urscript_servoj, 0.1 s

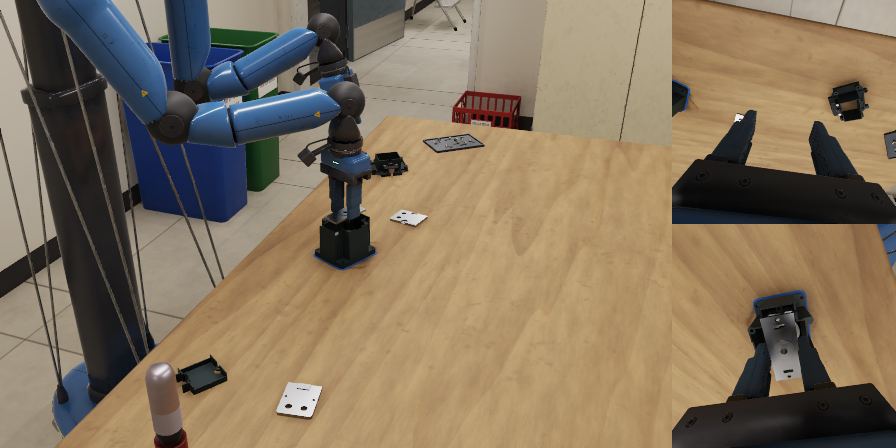R joints -34 23 75 0 -98 -32, 494 60 105, -1 -1 -100, -91 41 0, 35. L joints 29 -9 126 8 -104 -27, 385 353 174, 27 0 -96, 1 100 0, 66. Torso joints 737. Base. Camera 982 -1131 737, -35 82 -46, 92 39 -2
servoj([-0.5891, 0.4046, 1.3022, 0.0006, -1.7017, -0.5605]) # right
rq_move(160) # right
servoj([0.5047, -0.1503, 2.1988, 0.1343, -1.8153, -0.4640]) # left
rq_move(77) # left
set_torso([0.737])
set_base([0.000, 0.000, 0.0000])

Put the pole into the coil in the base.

servoj([-0.5874, 0.4020, 1.2739, 0.0004, -1.6689, -0.5620]) # right
rq_move(254) # right
set_base([0.000, 0.000, -0.0001])
